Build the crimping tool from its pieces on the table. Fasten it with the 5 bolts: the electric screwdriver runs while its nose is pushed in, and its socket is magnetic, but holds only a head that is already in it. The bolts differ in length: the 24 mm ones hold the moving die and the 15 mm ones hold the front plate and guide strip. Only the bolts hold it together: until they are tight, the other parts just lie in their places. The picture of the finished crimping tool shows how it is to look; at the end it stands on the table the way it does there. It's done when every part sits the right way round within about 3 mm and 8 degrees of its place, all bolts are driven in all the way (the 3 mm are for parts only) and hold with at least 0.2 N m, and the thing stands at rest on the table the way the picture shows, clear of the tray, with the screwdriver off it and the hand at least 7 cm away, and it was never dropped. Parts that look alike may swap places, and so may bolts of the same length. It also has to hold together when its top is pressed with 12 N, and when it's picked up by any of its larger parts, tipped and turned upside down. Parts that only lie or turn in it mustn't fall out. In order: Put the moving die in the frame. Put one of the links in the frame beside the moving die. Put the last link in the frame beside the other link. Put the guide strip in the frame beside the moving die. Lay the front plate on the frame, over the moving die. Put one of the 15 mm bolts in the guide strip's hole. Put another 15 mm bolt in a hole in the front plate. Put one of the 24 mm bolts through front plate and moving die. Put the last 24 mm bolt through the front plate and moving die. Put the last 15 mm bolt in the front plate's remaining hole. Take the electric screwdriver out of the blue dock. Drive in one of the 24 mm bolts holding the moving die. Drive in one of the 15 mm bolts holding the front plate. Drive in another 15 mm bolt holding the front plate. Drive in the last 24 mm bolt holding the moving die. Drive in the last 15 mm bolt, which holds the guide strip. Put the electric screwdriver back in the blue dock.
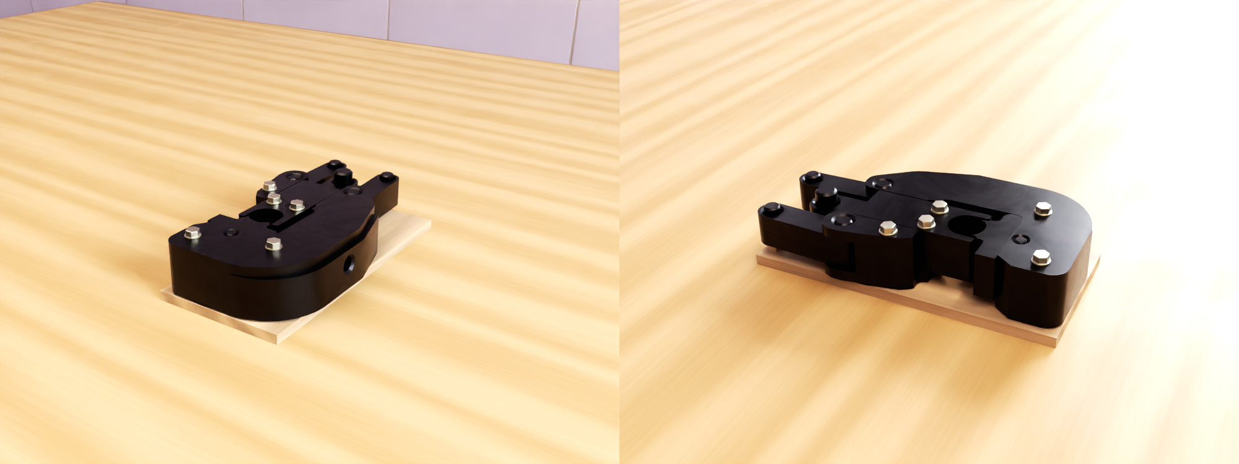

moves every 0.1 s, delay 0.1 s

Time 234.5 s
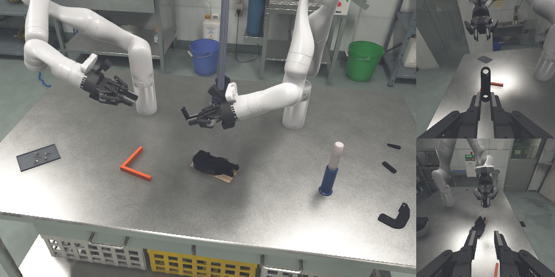C540 R443671501586549488486499401030e354606581 L493686493413547514520509598015e584584522

R488514502503500520500 L520525497493502481500
R488515503503500520500 L520524498493503481500
R488515503503500521500 L519524497494503480500
R488514503503500521500 L520524496494503480500
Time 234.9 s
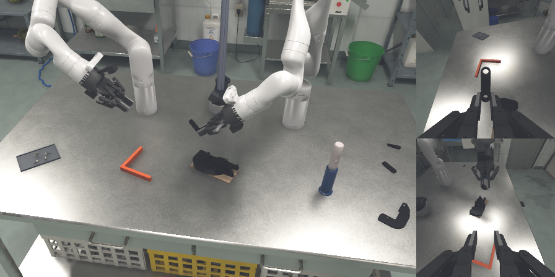C540 R437677502569572490487499401030e368592581 L502697492429569512527511596015e581580529

R487513503503500520500 L520524497494503481500
R487514503503500520500 L521524497494503481500
R487514503503500520500 L521525498495504480500e476501511
R488514503503499520500 L520524497495504480500
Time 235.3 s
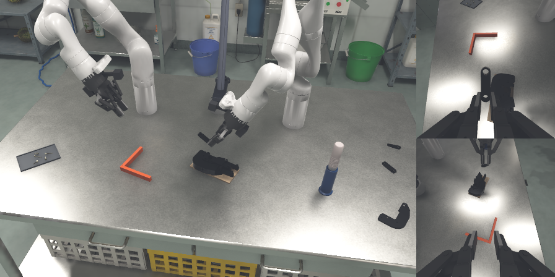C540 R431683503546588493487499401030e383583580 L511707491451587509534510593015e574580533

R487514503503500520500 L520525497495504480500
R487514503503500520500 L520526498495504480500
R487514504503500521500 L520525499496504480500
R488513504503500519500 L519525498496504481500
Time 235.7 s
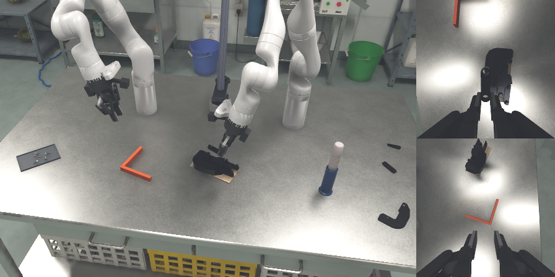C540 R425689504520598497488499401030e396578576 L520716489477597505542506591015e563582536

R490510503502500517500 L518527499497504482500
R491508502501500513500 L514526499497503485500
R495505501501500509500 L511524500498502489500
R497503501501500506500 L507519501499501493500
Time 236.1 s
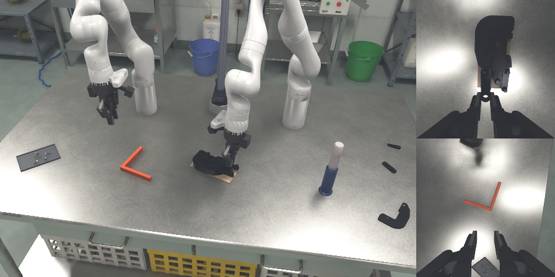C540 R421692505501600499488499401030e403576572 L526726488497600501546500589015e550588536

L504515501
L501508501e492505499
L501504501
hold
